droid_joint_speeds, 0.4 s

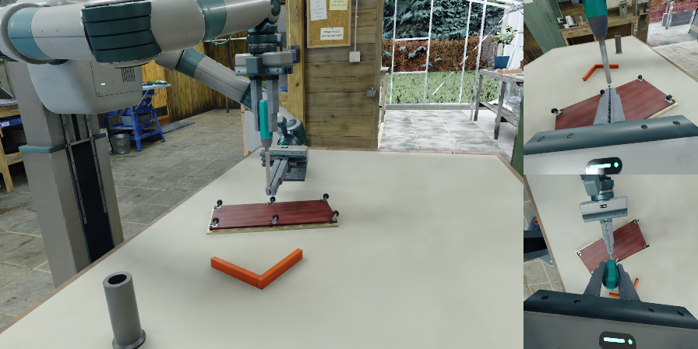R joints 86 24 -79 100 -93 99 1, 598 -74 999, 0 0 -100, 96 -28 0, 28. L joints 54 31 -80 86 -52 35 -79, 599 -60 834, 0 -93 -36, -100 0 0, 2. Torso joints 718. Base. Camera 882 -897 1156, -33 89 -30, 94 33 -5

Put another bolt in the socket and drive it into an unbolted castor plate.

[-0.01, -0.01, -0.01, -0.01, -0.01, -0.01, 0.00, 1.00, 0.00, 0.00, 0.00, 0.00, 0.00, 0.00, 0.00, 1.00, 0.000, 0.000, 0.000, 0.000]
